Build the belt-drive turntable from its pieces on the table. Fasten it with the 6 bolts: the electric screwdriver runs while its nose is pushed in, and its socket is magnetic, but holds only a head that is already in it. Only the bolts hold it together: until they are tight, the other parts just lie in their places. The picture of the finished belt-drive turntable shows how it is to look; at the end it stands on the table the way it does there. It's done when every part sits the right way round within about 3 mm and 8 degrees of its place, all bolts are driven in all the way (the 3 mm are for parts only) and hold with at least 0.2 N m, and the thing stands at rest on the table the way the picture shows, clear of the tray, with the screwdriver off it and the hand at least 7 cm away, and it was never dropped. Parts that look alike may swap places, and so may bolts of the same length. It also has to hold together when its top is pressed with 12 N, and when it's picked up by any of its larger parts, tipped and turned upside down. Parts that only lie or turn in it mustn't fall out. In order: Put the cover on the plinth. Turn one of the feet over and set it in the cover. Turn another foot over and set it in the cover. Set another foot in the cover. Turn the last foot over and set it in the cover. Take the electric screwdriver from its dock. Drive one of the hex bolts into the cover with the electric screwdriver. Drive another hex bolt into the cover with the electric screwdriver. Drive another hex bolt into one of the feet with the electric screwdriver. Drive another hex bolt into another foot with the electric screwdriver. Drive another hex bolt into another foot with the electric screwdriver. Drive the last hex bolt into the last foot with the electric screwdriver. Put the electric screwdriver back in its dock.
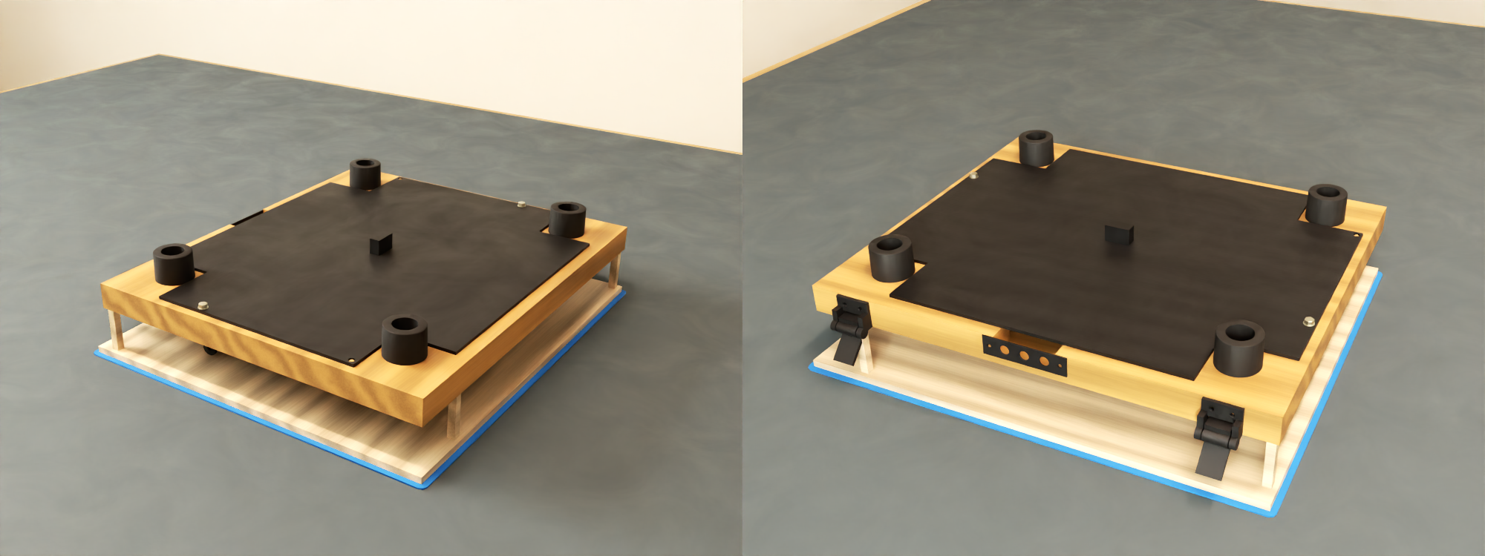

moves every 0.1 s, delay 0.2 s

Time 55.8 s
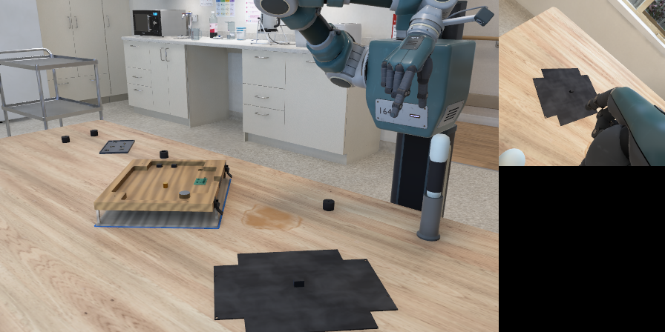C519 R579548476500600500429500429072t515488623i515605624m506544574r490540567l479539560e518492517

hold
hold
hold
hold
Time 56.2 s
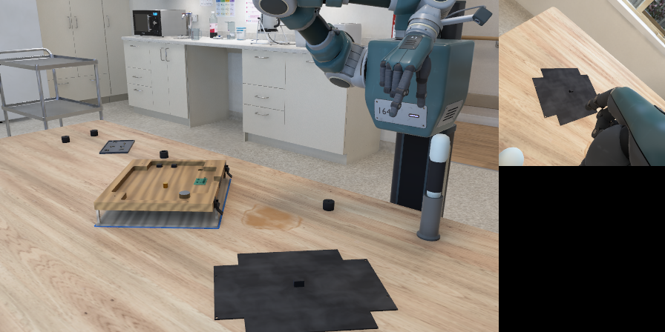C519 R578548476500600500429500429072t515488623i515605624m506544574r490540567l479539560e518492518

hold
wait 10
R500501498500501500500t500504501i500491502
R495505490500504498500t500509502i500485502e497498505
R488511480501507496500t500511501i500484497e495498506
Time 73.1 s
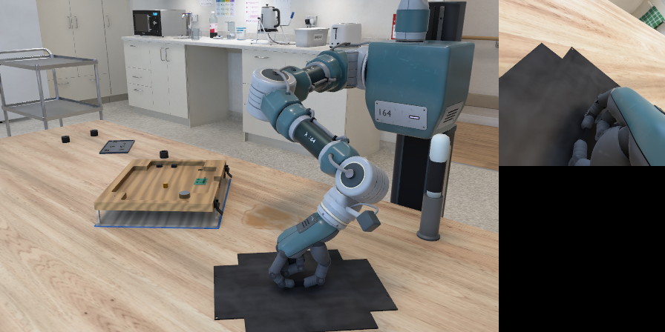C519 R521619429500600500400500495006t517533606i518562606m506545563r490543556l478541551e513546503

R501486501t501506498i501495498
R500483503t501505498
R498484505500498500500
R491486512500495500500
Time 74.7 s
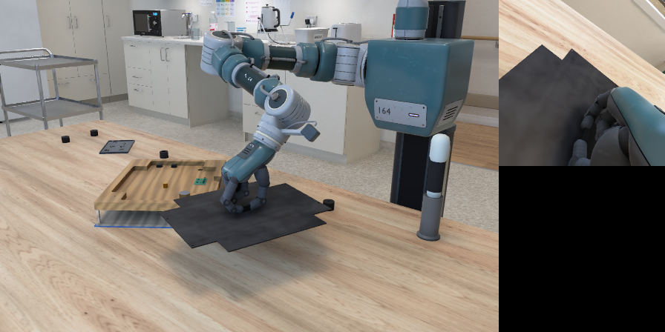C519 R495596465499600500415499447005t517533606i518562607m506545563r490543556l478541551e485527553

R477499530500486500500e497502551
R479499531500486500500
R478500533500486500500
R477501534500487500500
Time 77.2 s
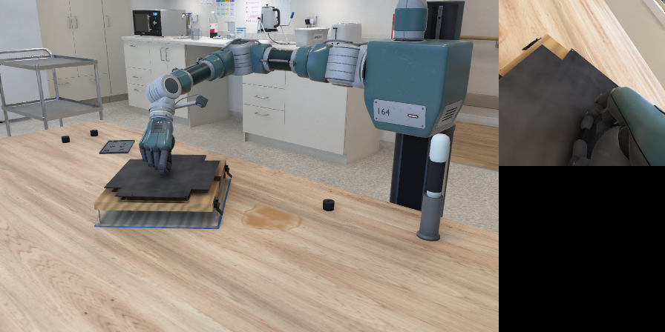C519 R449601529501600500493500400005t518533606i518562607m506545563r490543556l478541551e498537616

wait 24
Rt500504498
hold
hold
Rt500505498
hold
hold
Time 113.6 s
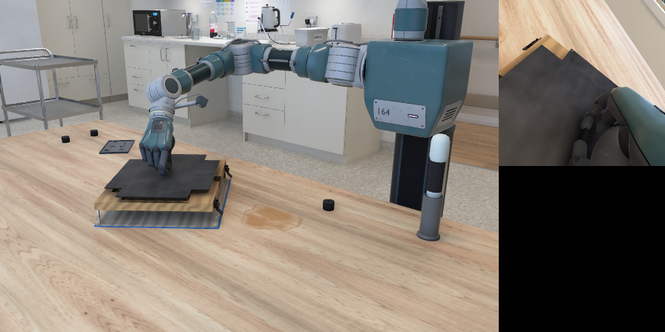C519 R449601529500600500493500400006t517533606i518561607m506545563r490543556l478541551e498537616

R503504501499499500500
R502504501
R502504501499500500500
R502502500499500500500
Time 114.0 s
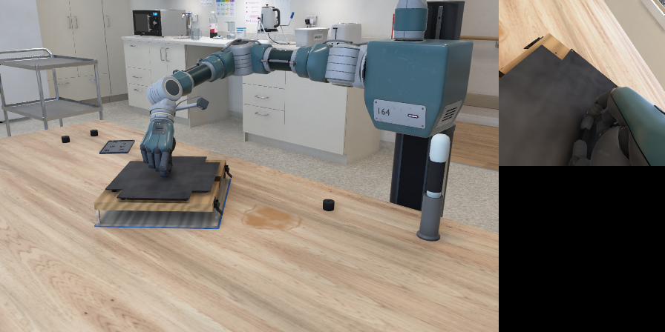C519 R449603530500600499494499400006t517533606i518561607m506545563r490543556l478541551e498538616

R502501500
R501500500
R501500500
R502500500
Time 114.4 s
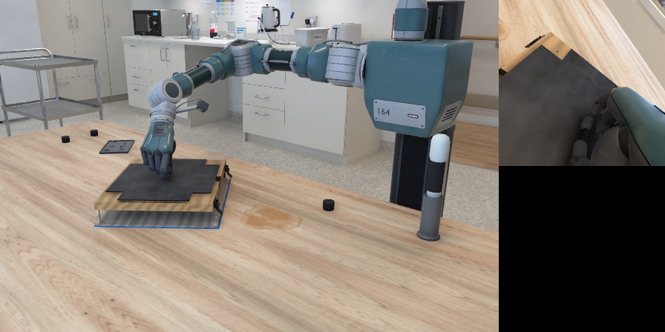C519 R449604530500600498494498400006t517533606i518561607m506545563r490543556l478541551e498538616

R502500500
hold
hold
hold
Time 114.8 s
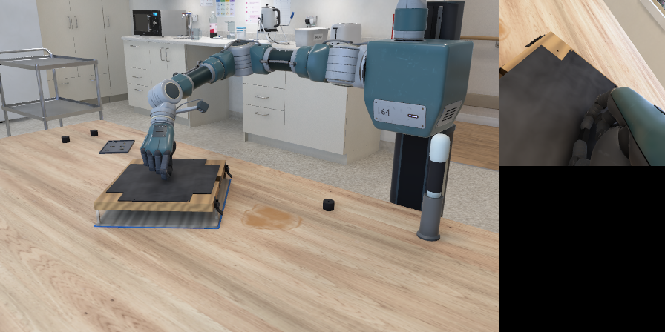C519 R449604530500600498494498400005t517533606i518561607m506545563r490543556l478541551e498538616

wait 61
Rt501505499
hold
hold
hold
hold
hold
hold
hold
hold
hold
Rt500505498
hold
hold
hold
hold
hold
hold
hold
R502500500
hold
R502501500
R502501500500501500500
hold
hold
hold
hold
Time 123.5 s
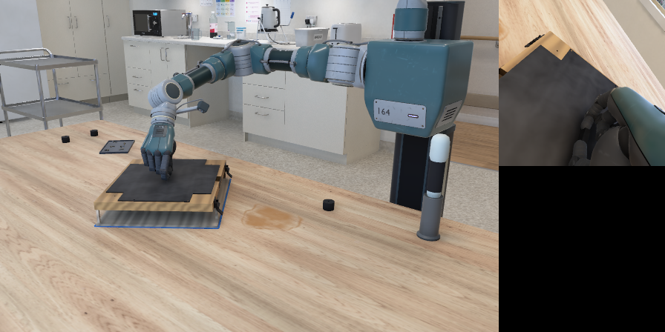C519 R449604530500600498493498400006t517532606i518561607m506545563r490543556l478541551e498538617

hold
hold
hold
hold
hold
hold
hold
hold
hold
hold
hold
hold
hold
hold
hold
hold
hold
hold
hold
hold
hold
hold
hold
hold
hold
hold
hold
hold
Rt501505498
hold
hold
hold
hold
hold
hold
hold
hold
hold
hold
hold
hold
hold
hold
hold
hold
hold
hold
hold
hold
hold
hold
hold
hold
hold
hold
hold
hold
hold
hold
hold
hold
hold
hold
hold
hold
hold
hold
hold
hold
hold
hold
hold
hold
hold
hold
hold
hold
hold
R503501499
hold
hold
R502501500
hold
hold
hold
hold
hold
hold
hold
hold
hold
hold
hold
hold
hold
hold
Ri500496498
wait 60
Rt501506498
hold
hold
hold
hold
hold
Rt500503499i500498499
Rt501500500i500499500
Rt500499500i500501500
Rt500498500i500502500
Rt500497501i500503500
Rt500496501i500503500
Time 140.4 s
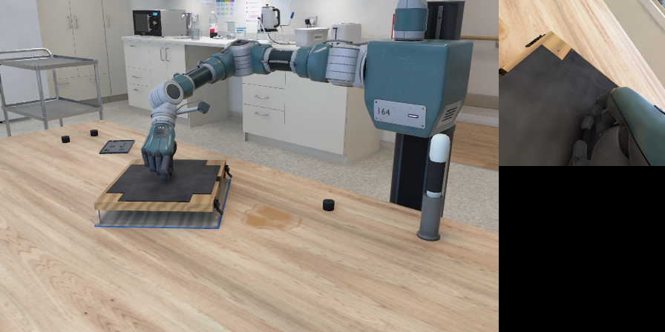C519 R450605529500600498493498400007t517532606i518562607m506545563r490543556l478542551e498538616

R502500500t500492502i499505500m500499504r500498504l500499503
Rt500491502i499505500m500499506r500497506l500499504
Rt500492502i499504501m500500506r500497507l500499505
Rt500494501m500500506r500499506l500499505
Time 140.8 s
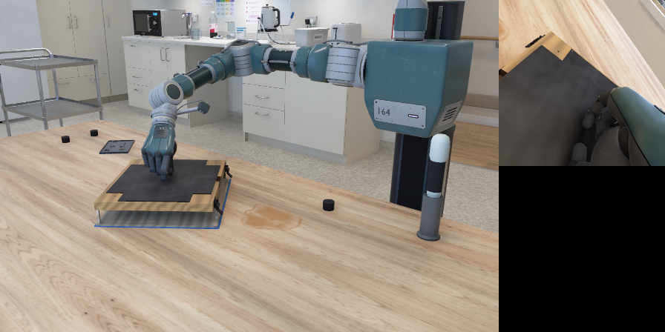C519 R450604529500600498493498400015t517526606i517568607m506544566r490541559l479541553e498538616

R501496501t500493501i500503501m500500505r500500504l500499504
R501487502m500499504
R501480501t500498500m500500502r500500501
R502479500t500503500m500500501l500500501
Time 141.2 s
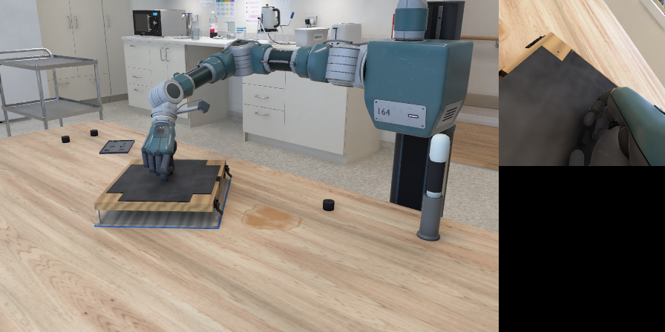C519 R450601530500600498493498400024t517518607i517571608m506543573r490540565l478539559e499538617

R502484499
Rt500503500
hold
R501499500
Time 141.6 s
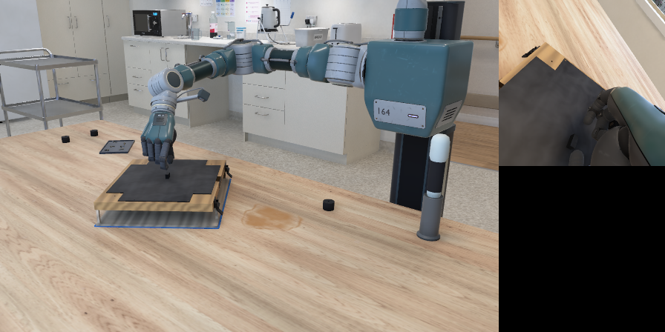C519 R450596530500600498493498400021t517521607i517572608m506544574r490540566l478539560e499538618

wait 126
Rt501498504i499504506
Rt501489514i497515515
Rt501477516i498527515
Rt498472510i500524508
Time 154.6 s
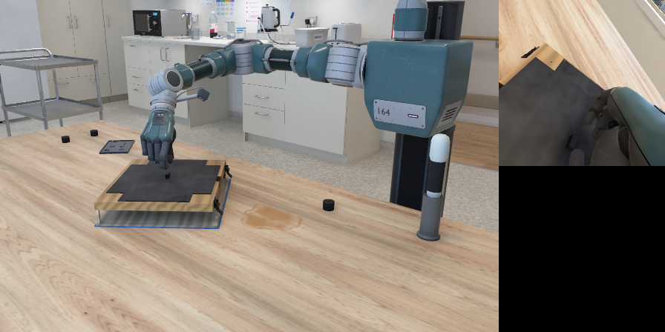C519 R450596530500600498493498400024t517520610i516575613m506544574r490540566l478539560e499538618

Rt499478502
Rt498489499i501506499
Rt498495499
Rt499498500
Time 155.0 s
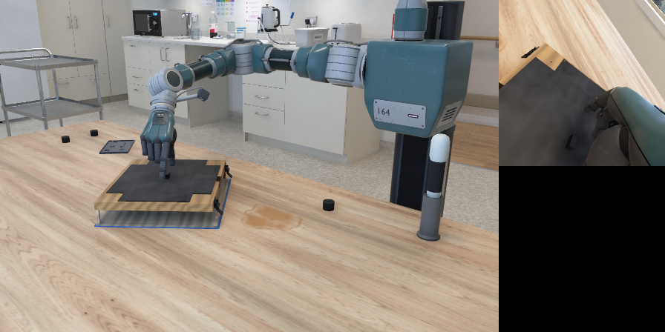C519 R450596530500600498493498400068t517490623i515603625m506544574r490540566l478539560e499538618

hold
Ri500501500
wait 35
R502495499
R501488499
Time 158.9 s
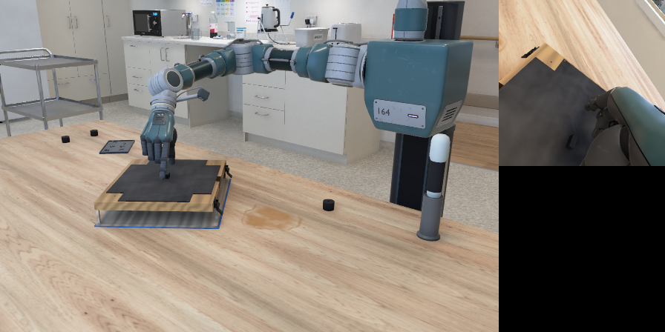C519 R450596530500600498493498400072t515487623i515605624m506544574r490540566l478539560e499538618

R501481499
R502477499
R503477500
R502481501
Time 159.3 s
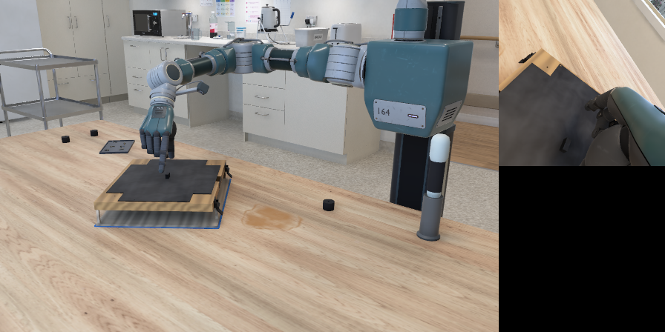C519 R450590529500600498493498400072t515487623i515605624m506544574r490540566l478539560e500537618

R501488501
hold
hold
hold
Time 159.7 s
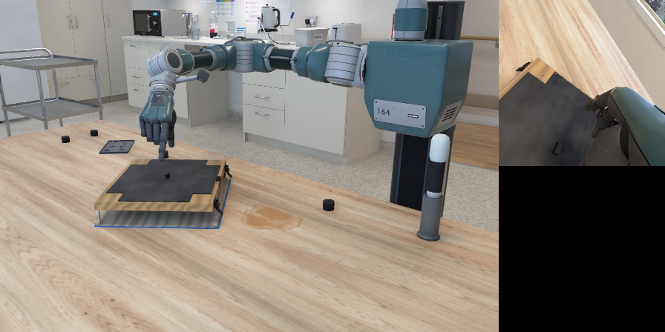C519 R450584529500600498493498400072t515487623i515605624m506544574r490540566l478539560e500537618

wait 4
B500499500
B500496500
R501499500 B500492500
B500487500
B500483500
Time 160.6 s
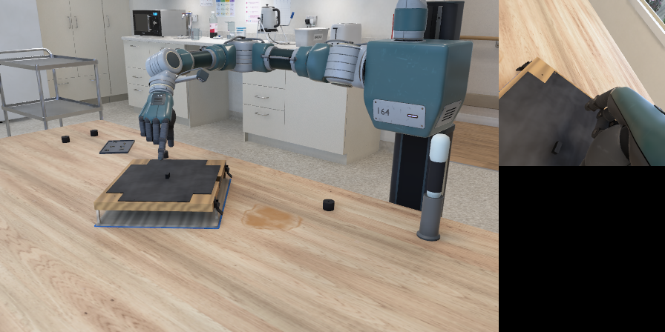C519 R449584530500600498493498400072t515487623i515605624m506544574r490540566l478539560e499537619

B500479500
B500476500
B500472500
B500468499
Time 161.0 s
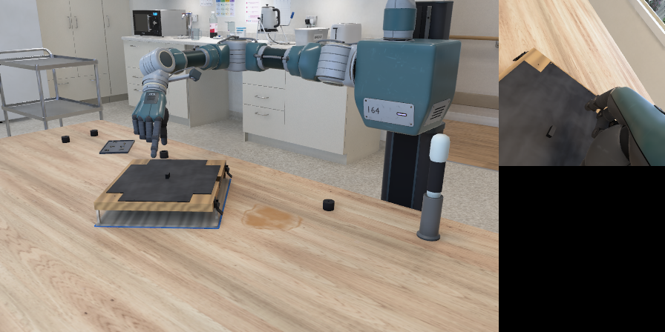C519 R443584536500600498493498400072t515487623i515605624m506544574r490540566l478539560e493537625

B500465499
B501462499
B501460500
B500457500
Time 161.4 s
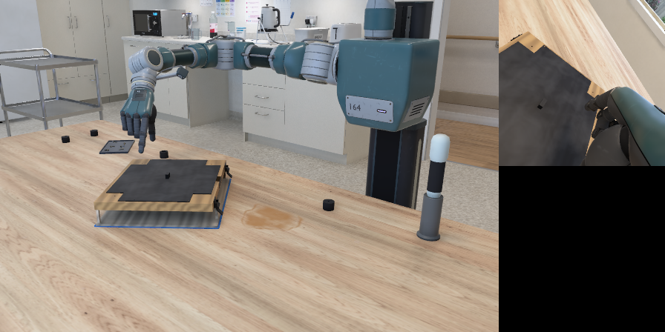C519 R431584549500600498493498400072t515487623i515605624m506544574r490540566l478539560e482537636

B500455500
B500453500
B500451499
B500449499
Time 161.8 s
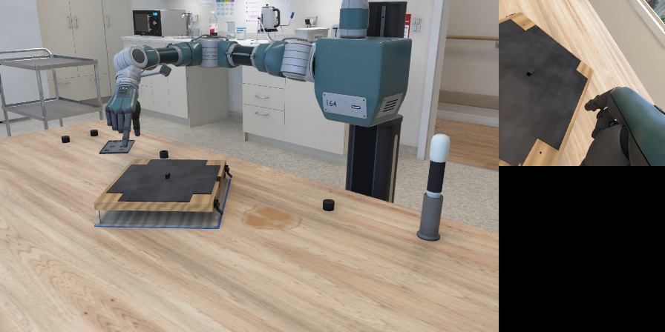C519 R417584563500600498493498400072t515487623i515605624m506544574r490540566l478539560e469537649

B501449499
B501448500
B500448500
B500447500
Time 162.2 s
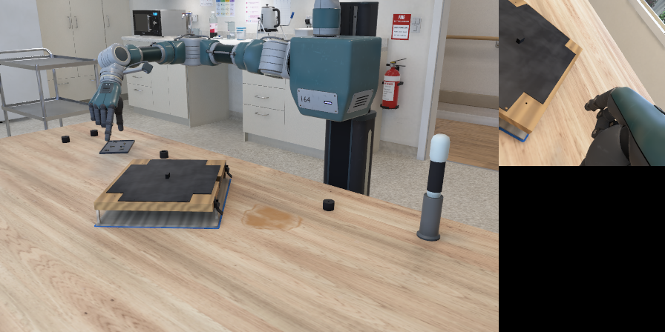C519 R401584578500600498493498400072t515487623i515605624m506544574r490540566l478539560e453537665

B500448499
B500448499
B500449499
B501451500
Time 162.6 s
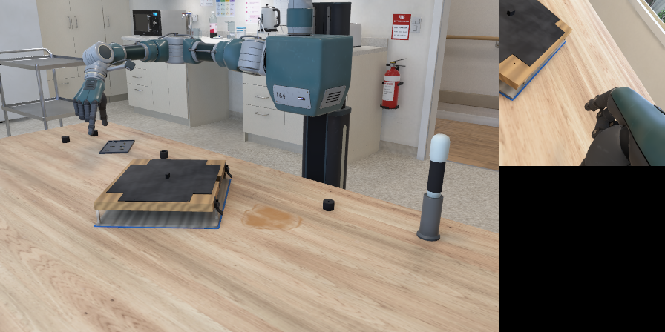C519 R387584593500600498492498400072t515487623i515605624m506544574r490540566l478539560e438537681

B501452500
B500454500
B500456500
B500459499
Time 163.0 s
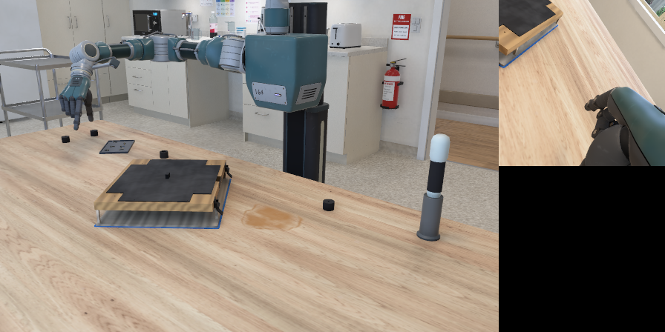C519 R373584607500600498492498400072t515487623i515605624m506544574r490540566l478539560e423537696

B500462499
B500465500
B501467500
B501471500
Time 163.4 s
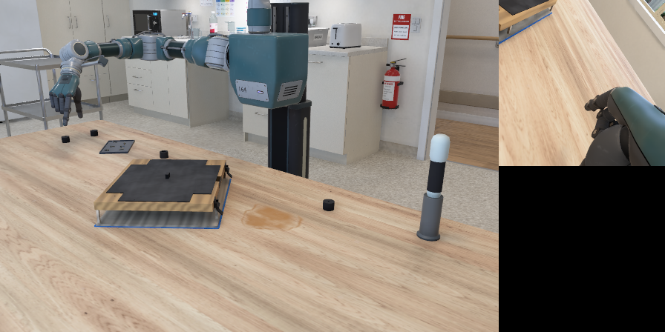C519 R360584621500600498492498400072t515487623i515605624m506544574r490540566l478539560e412537708

B500475500
B500478500
B500482500
B500486499
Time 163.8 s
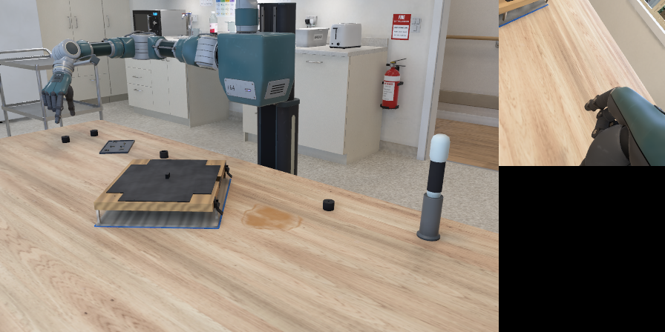C519 R353584627500600498492498400072t515487623i515605624m506544574r490540566l478539560e403537716

B500491500
B500495500
hold
hold
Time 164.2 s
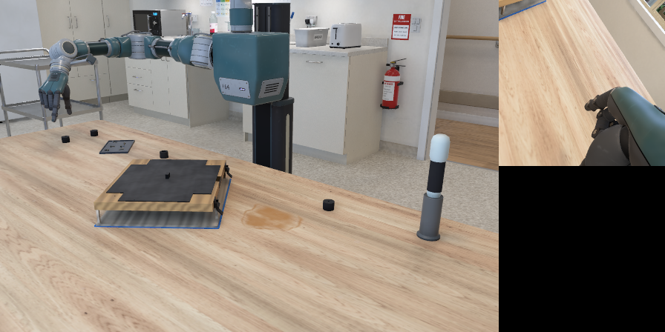C519 R350584631500600498492498400072t515487623i515605624m506544574r490540566l478539560e400537719

hold
hold
hold
hold
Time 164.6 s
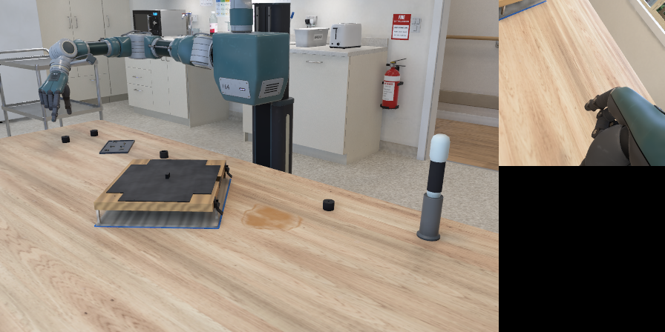C519 R350584631500600498492498400072t515487623i515605624m506544574r490540566l478539560e400537719

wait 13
Rt500501500i500499500
R502501504501502502500t500506501i500494501
R503503511502505504500t500511501i500490501
R504505519504508506500t499515501i499491500
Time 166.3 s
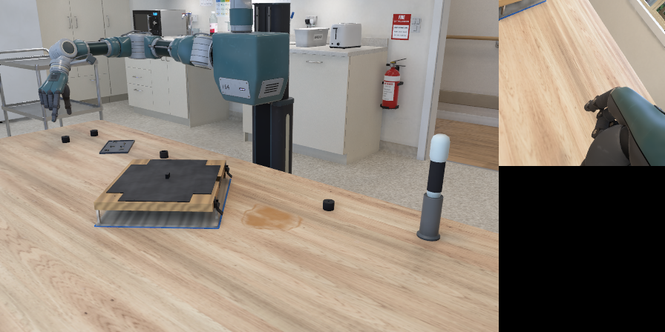C519 R350585632499600499490499400064t516492624i516598626m506544574r490540566l478539560e401537720

R505506524505511509500t499514500i499493499
R506507527506513510500t500513500i500492499
R506509529507514511500t500513500i500490500
R506510529507514511500t500506500i500489500
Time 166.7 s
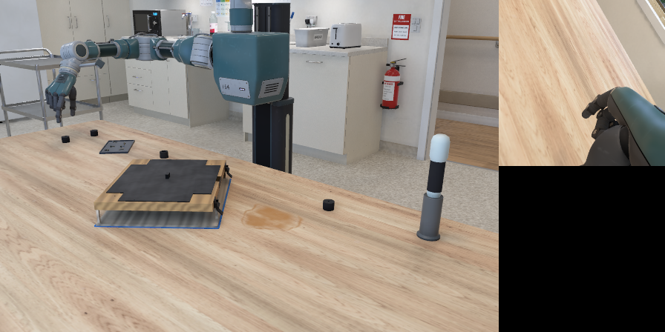C519 R351587641488599507476504403043t515507624i515588626m506544574r490540566l478539560e408540728

R506509529507514511500t500504500i500495500
R506509529507514511500t500502500i500495500
R506511529507514511500t500502500
R505512529507514511500t500503500i500495500e519507513
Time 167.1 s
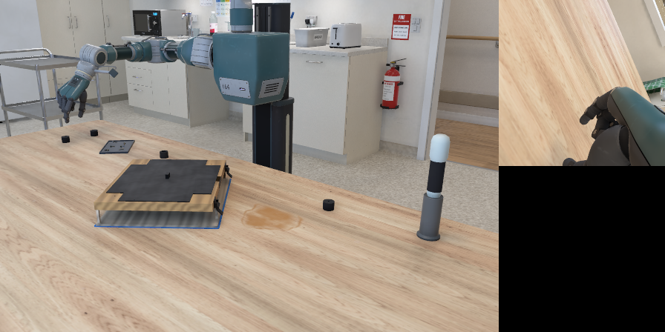C519 R353592654476595521455508411031t515515624i515578626m506544574r490540566l478539560e417543736

R505510528507514511500t501515498i502484497m500500498r500501498l501500498
R505508528507514511500t500501500i500501500m500500501r500500501l501500500
R505509529507514511500m500500501r500500501
R504510530507514511500l500500501
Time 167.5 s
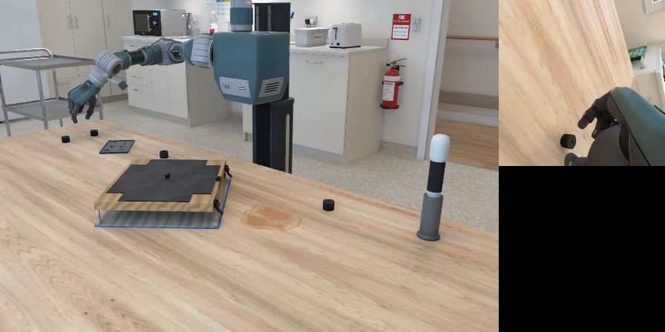C519 R355596667467587536436508423017t515524624i516568624m506543573r490540565l479539559e425545741

R504511531508514511500
R504515528507514510500
R504518524506513509500e502503501
R503518519505510508500
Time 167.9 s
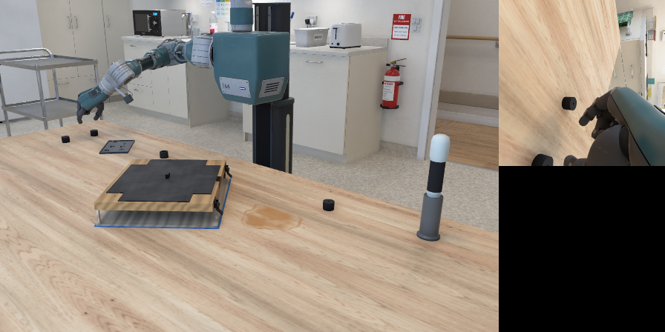C519 R357602682464576553419503441027t515518624i515577626m506544574r490540566l479539560e430545743

R502515514504507506500
R501509509503504503500
hold
R501500500
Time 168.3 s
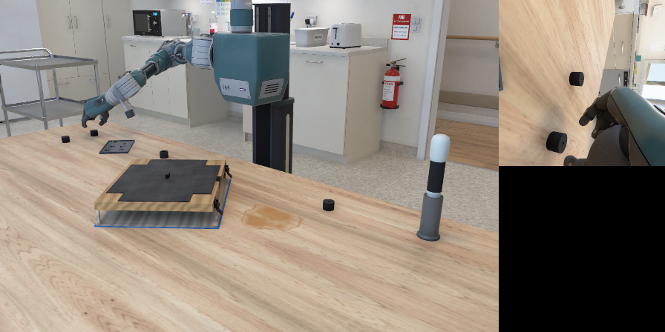C519 R357607688464571560414500449028t515517624i515577626m506544574r490540566l479539560e429546743

hold
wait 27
R500504501
R499511504500501501500
R498515505
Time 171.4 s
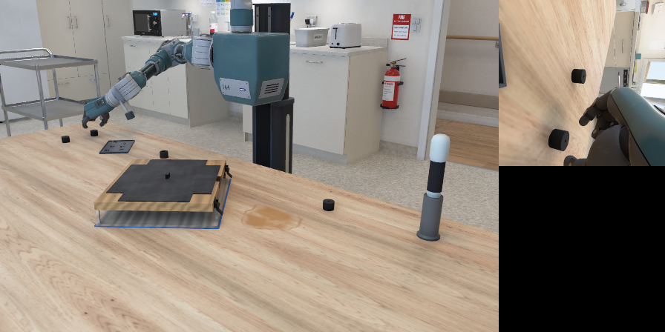C519 R357608688464571561414500449028t515517624i515577626m506544574r490540566l479539560e429546743

R498512504
R499510504
R500509503e496494498
R500507502
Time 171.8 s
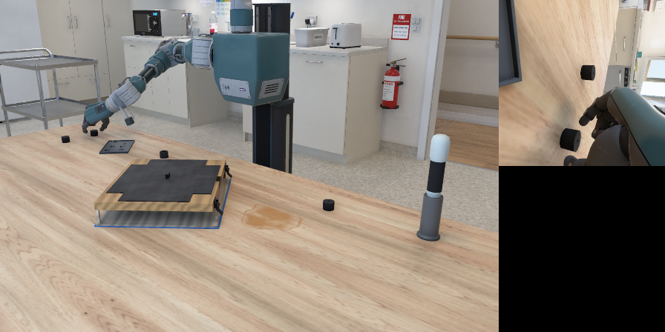C519 R356613690464570561414500449028t515517624i515577626m506544574r490540566l479539560e427545742

hold
hold
R501499500
hold
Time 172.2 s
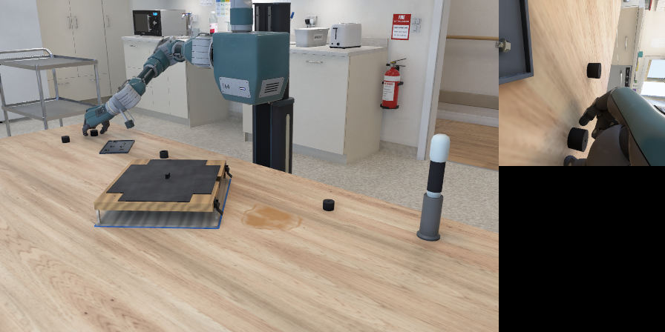C519 R356615691464571561414500449028t515517624i515577626m506544574r490540566l479539560e426544742

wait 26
Rt500505500i500495500
Rt500510500i500490500
Rt500512500i500487500
Rt500501500i500497500
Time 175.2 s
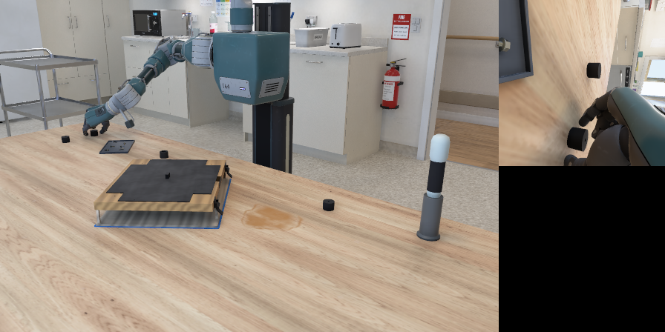C519 R356615691464571561414500449017t515524624i515570626m506544574r490540566l479539560e426544742

Rt501505499i501494498m500500499r500500499l500500499
Rt501510498i501490497m500500497r500500497l500500497
R501499500499500499500t501511498i501490498
R500496500493500495500i501491498m500500497r500500497l501500497
